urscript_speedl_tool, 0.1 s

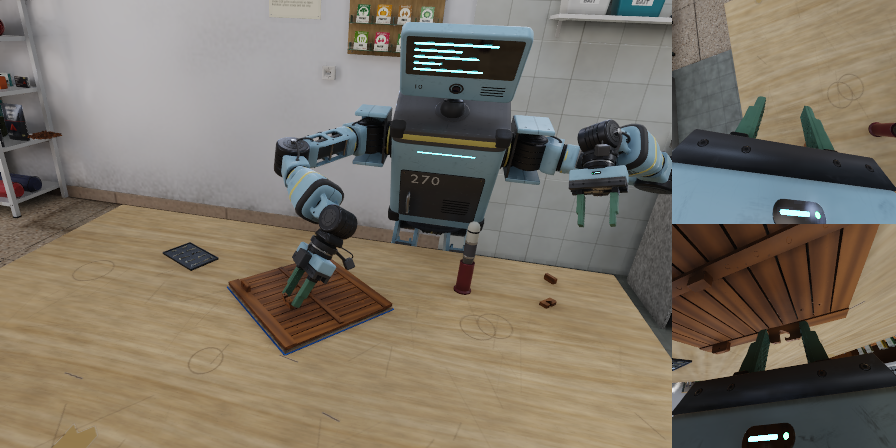R -78 584 868, -48 83 -28, 49 -1 -87, 43. L 599 364 883, -16 76 -63, -75 32 58, 50. Base. Camera 646, 2 41 91, 100 -4 0

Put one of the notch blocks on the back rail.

speedl(in_tool([0.001, 0.126, 0.024, -0.19, -0.43, -0.22]), a=5) # right
rq_move(177) # right
speedl(in_tool([0.000, 0.000, 0.000, 0.00, 0.00, 0.00]), a=5) # left
rq_move(139) # left
set_base([0.000, 0.000, 0.00])
